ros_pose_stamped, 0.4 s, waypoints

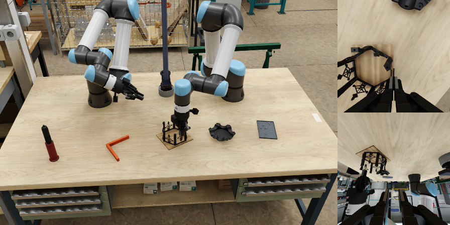R 317 -159 206, 0 84 -54, -100 0 -1, 20. L 495 52 95, -1 0 -100, 88 47 -1, 1. Camera 1720 -78 1168, -79 4 -61, 6 100 -1
right_pose: {position: {x: 0.3173, y: -0.1591, z: 0.2063}, orientation: {x: -0.623, y: 0.617, z: 0.338, w: 0.343}}
right_gripper: {position: 0.0204}
left_pose: {position: {x: 0.4947, y: 0.0520, z: 0.0951}, orientation: {x: -0.515, y: -0.857, z: 0.003, w: 0.005}}
left_gripper: {position: 0.0015}

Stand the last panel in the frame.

right_pose: {position: {x: 0.3172, y: -0.1590, z: 0.2063}, orientation: {x: -0.624, y: 0.616, z: 0.339, w: 0.341}}
left_pose: {position: {x: 0.4912, y: 0.0499, z: 0.0847}, orientation: {x: -0.515, y: -0.857, z: 0.004, w: 0.003}}
left_gripper: {position: 0.0000}
